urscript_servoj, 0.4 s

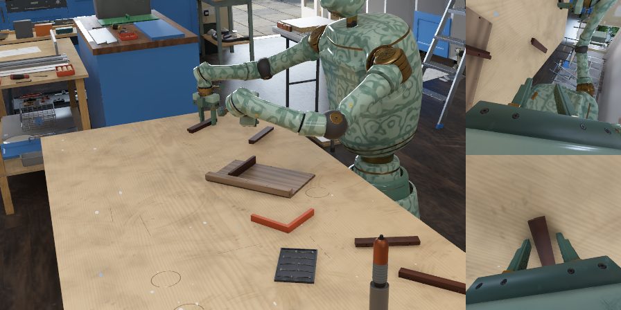R joints 58 50 -36 79 102 -122 22, 558 -427 774, 0 0 -100, -56 83 0, 51. L joints 75 22 -42 69 164 -132 63, 528 81 952, -50 -73 -47, -27 -39 88, 44. Torso joints 214. Base. Camera 1201 1908 1598, -28 -88 -38, -94 33 -6
servoj([1.0123, 0.8694, -0.6273, 1.3838, 1.7779, -2.1359, 0.3794]) # right
rq_move(136) # right
servoj([1.3158, 0.3926, -0.7307, 1.2085, 2.8594, -2.3098, 1.1067]) # left
rq_move(153) # left
set_torso([0.214])
set_base([0.000, 0.000, 0.0000])

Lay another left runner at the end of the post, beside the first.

servoj([1.0126, 0.8668, -0.6275, 1.3797, 1.7753, -2.1343, 0.3765]) # right
rq_move(215) # right
